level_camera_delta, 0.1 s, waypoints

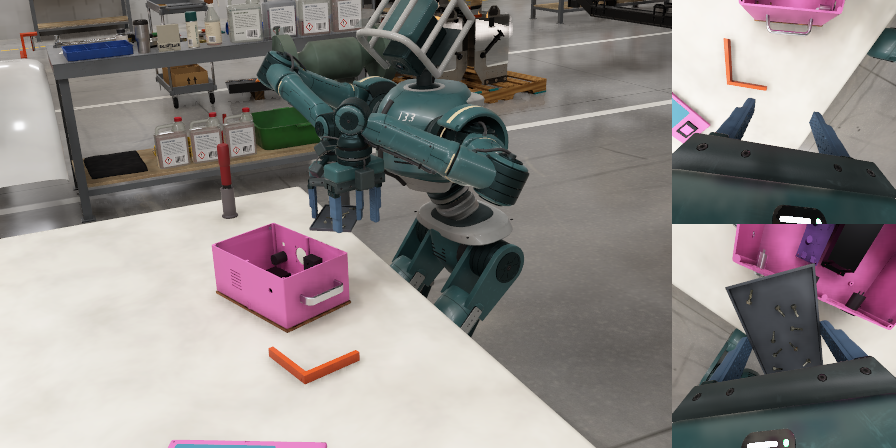R -29 654 1681, 0 100 0, -97 0 23, 96. L 12 565 1408, 0 100 0, 84 0 54, 77. Base. Camera 833, -2 38 93, 100 5 0

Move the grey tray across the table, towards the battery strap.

R499497500500500500490 L500499501500500500500 B500555482
